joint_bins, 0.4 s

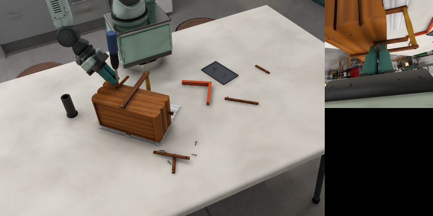R joints 81 40 32 132 49 29 -145, 315 -210 186, 48 47 -74, -70 71 0, 10. Camera 1240 -337 920, -67 22 -70, 38 92 -8

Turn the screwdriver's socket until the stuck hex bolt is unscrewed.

102 133 109 97 76 169 139 0
